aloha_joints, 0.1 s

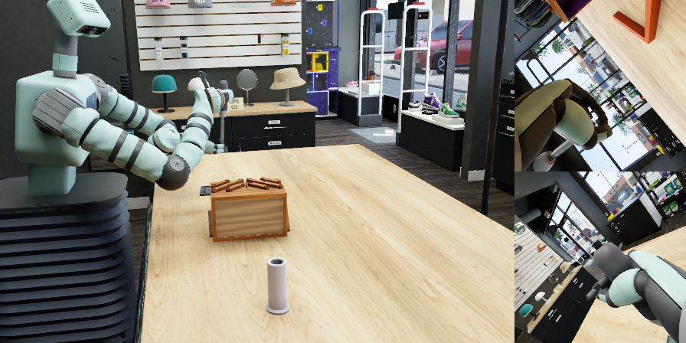R joints 62 17 -34 100 67 -44 103, 501 155 353, -26 96 -2, 96 26 -7, 0, tips 11 46 98, 17 25 96, 5 35 64. L joints 58 34 -71 123 21 -130 48, 501 107 177, 69 70 -18, -71 70 0, 0, tips 15 -34 91, 16 -44 92, 6 -37 59. Torso joints 210. Base. Camera 354 -1507 543, 16 95 -27, 99 -17 -3
[1.019, 0.596, -1.236, 2.152, 0.358, -2.277, 0.845, 0.00, 0.015, -0.034, 0.091, 0.016, -0.044, 0.092, 0.006, -0.037, 0.059, 1.087, 0.302, -0.589, 1.754, 1.168, -0.776, 1.789, 0.00, 0.011, 0.046, 0.098, 0.017, 0.025, 0.096, 0.005, 0.035, 0.064, 0.210, 0.000, 0.000, 0.000]

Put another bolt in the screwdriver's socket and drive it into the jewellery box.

[1.019, 0.596, -1.236, 2.152, 0.358, -2.278, 0.845, 0.00, 0.015, -0.035, 0.090, 0.016, -0.042, 0.091, 0.006, -0.037, 0.059, 1.091, 0.306, -0.592, 1.753, 1.178, -0.780, 1.788, 0.00, 0.020, 0.059, 0.091, 0.018, 0.019, 0.092, 0.005, 0.035, 0.061, 0.210, 0.000, 0.000, 0.000]
